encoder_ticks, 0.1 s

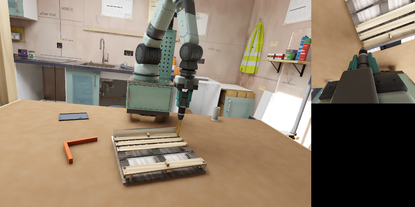R joints -29 24 1 134 -3 22 26, 297 140 950, 1 -1 -100, 13 -99 1, 31. Camera 1062 -43 1160, -96 8 -27, 5 99 11
1718,2323,2064,3567,2014,2298,2339,31

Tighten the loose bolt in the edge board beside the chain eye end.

1721,2325,2063,3565,2022,2301,2346,0
